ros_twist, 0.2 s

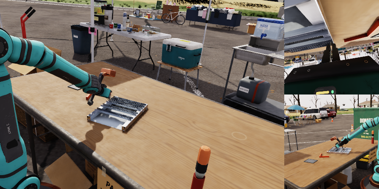R 674 156 63, 75 25 -61, -33 94 -1, 6. Base. Camera -182 -840 659, 70 59 -40, 67 -74 8

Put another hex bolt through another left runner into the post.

twist: {linear: {x: 0.000, y: 0.000, z: -0.024}, angular: {x: 0.00, y: 0.00, z: 0.00}}
gripper: {position: 0.000}
cmd_vel: {linear: {x: 0.000, y: 0.000}, angular: {z: 0.00}}
